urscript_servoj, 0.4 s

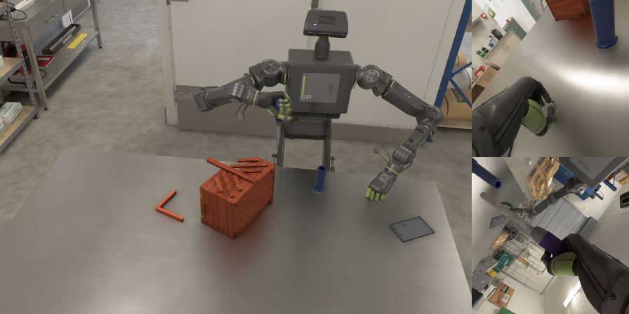R joints 62 60 -35 109 -46 55 51, 470 -139 1171, 74 66 -13, -67 74 -9, 0, tips 35 63 103, 20 37 69, 6 36 68, -9 33 64, -22 37 55. L joints 37 61 -53 105 74 -44 -12, 464 227 781, 4 -8 -100, -70 71 -8, 1, tips 18 -35 106, 18 -59 107, 7 -44 74, -10 -41 66, -21 -39 59. Torso joints 371. Base. Camera 1960 -254 2090, -80 -5 -60, -7 100 1
servoj([1.0765, 1.0527, -0.6038, 1.9040, -0.8034, 0.9624, 0.8895]) # right
rq_move(255) # right
set_thumb([0.035, 0.063, 0.103]) # right
set_index([0.020, 0.037, 0.069]) # right
set_middle([0.006, 0.036, 0.068]) # right
set_ring([-0.009, 0.033, 0.064]) # right
set_little([-0.022, 0.037, 0.055]) # right
servoj([0.6408, 1.0616, -0.9227, 1.8367, 1.2891, -0.7660, -0.2068]) # left
rq_move(253) # left
set_thumb([0.018, -0.035, 0.106]) # left
set_index([0.018, -0.059, 0.107]) # left
set_middle([0.007, -0.044, 0.074]) # left
set_ring([-0.010, -0.041, 0.066]) # left
set_little([-0.021, -0.039, 0.059]) # left
set_torso([0.371])
set_base([0.000, 0.000, 0.0000])

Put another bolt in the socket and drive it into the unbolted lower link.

servoj([1.0819, 1.0524, -0.6069, 1.9023, -0.8057, 0.9658, 0.8960]) # right
set_thumb([0.034, 0.066, 0.101]) # right
set_index([0.021, 0.045, 0.058]) # right
set_middle([0.005, 0.044, 0.059]) # right
set_ring([-0.009, 0.043, 0.052]) # right
servoj([0.4200, 1.0360, -0.7759, 2.0395, 0.5962, -0.8746, 0.7762]) # left
rq_move(254) # left
set_thumb([0.018, -0.036, 0.106]) # left
set_base([0.000, 0.000, -0.0001])
